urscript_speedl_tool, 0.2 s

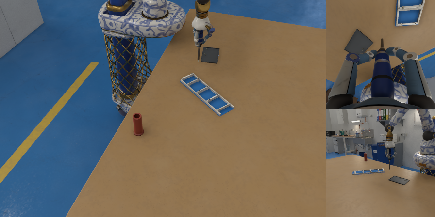R 182 889 1384, 1 100 4, -100 1 -1, 20, tips 0 -16 146, 22 10 146, -10 8 145. Base. Camera 1056, -1 71 71, 100 1 0

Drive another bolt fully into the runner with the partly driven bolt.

speedl(in_tool([0.175, 0.127, -0.012, -0.02, 0.00, 0.30]), a=5)
rq_move(222)
set_thumb([0.000, 0.000, 0.000])
set_index([0.000, 0.000, 0.000])
set_middle([0.000, 0.000, 0.000])
set_base([0.000, 0.000, 0.00])
